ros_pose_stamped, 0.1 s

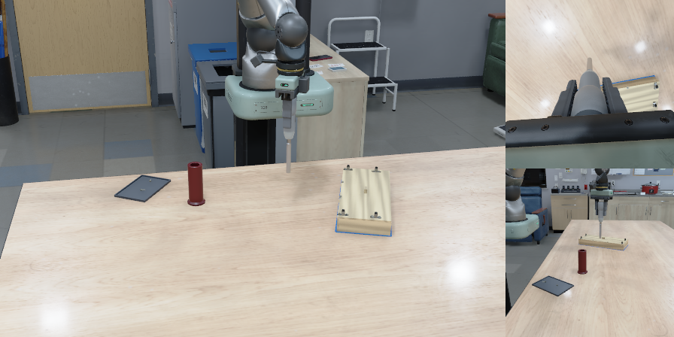R 548 -44 244, -1 0 -100, -89 46 0, 35. Base. Camera 2040 -420 771, -90 17 -39, 19 98 0
pose: {position: {x: 0.5482, y: -0.0437, z: 0.2444}, orientation: {x: 0.518, y: -0.855, z: -0.002, w: 0.002}}
gripper: {position: 0.0350}
base: {forward: 0.0000, left: 0.0000, turn_left: 0.000}

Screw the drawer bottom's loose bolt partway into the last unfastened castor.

pose: {position: {x: 0.5658, y: 0.0016, z: 0.2342}, orientation: {x: 0.523, y: -0.853, z: -0.002, w: 0.002}}
gripper: {position: 0.0013}
